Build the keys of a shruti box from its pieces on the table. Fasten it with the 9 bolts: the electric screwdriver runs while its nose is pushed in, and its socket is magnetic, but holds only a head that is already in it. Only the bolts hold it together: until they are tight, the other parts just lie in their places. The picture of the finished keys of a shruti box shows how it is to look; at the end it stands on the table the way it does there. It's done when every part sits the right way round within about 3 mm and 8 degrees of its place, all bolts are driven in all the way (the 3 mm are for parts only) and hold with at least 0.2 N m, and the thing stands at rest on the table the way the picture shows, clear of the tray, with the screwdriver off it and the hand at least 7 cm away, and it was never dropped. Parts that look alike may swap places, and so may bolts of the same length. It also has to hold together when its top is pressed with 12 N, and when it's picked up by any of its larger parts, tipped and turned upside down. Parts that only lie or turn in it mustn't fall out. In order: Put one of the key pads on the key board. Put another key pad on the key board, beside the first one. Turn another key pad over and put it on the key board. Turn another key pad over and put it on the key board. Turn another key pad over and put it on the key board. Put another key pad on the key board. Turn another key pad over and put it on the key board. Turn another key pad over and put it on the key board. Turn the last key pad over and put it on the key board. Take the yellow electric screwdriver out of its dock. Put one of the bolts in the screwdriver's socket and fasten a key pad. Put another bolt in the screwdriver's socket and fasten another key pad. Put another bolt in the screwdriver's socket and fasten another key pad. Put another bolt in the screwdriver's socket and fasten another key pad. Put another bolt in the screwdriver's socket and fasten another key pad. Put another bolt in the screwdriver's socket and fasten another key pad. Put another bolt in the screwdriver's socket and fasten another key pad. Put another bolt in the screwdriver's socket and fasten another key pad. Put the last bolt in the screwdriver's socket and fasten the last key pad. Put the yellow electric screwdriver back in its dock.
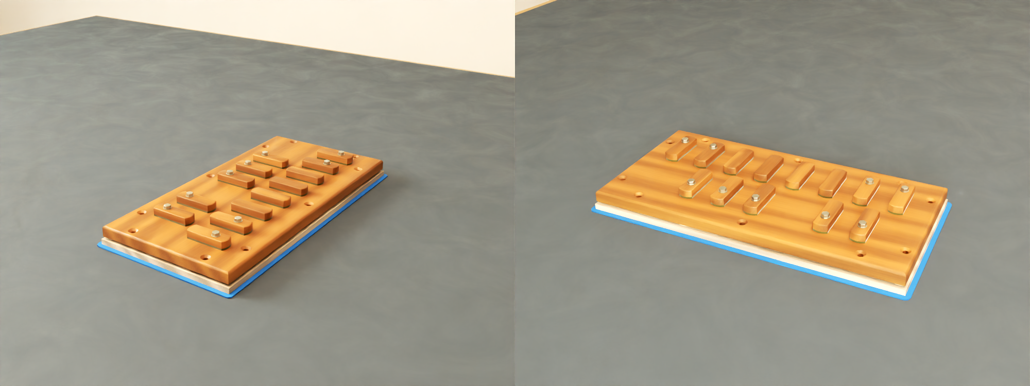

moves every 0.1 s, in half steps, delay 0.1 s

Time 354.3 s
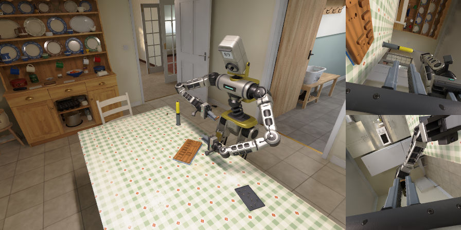C528 R568661531553517417500598520011e513642642 L545698533447500584500400500019e640666475

R472546511481500501500
R464552511484500499500e554570528
R449564511485500500500
R435574509487500501500
R433580508491500502500
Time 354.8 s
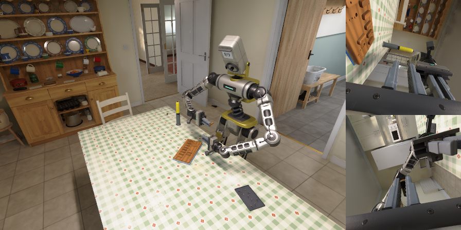C528 R557675533554504416500600504011e528666651 L546698533447500584500400500019e640666475

R436580505494500500500
R434582498496500501500
R437576497
R451554498
R467532499
